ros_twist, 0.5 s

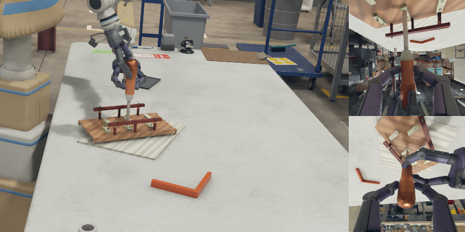R 487 -162 216, 44 6 -89, -13 99 1, 29, tips 0 -23 145, 0 22 145. L 486 -157 167, 43 -85 -31, 89 45 0, 23, tips 0 21 145, 0 -19 146. Base. Camera 1030 -1779 739, -22 91 -36, 96 27 9

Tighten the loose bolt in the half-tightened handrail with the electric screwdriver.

right_twist: {linear: {x: 0.000, y: -0.002, z: 0.010}, angular: {x: 0.00, y: 0.00, z: 0.00}}
right_gripper: {position: 0.014}
right_thumb: {thumb_x: 0.000, thumb_y: 0.000, thumb_z: 0.000}
right_index: {index_x: 0.000, index_y: 0.000, index_z: 0.000}
left_twist: {linear: {x: -0.001, y: -0.001, z: 0.009}, angular: {x: 0.00, y: 0.00, z: 0.00}}
left_gripper: {position: 0.009}
left_thumb: {thumb_x: 0.000, thumb_y: 0.040, thumb_z: 0.017}
left_index: {index_x: 0.000, index_y: -0.058, index_z: 0.034}
cmd_vel: {linear: {x: 0.000, y: 0.000}, angular: {z: 0.000}}
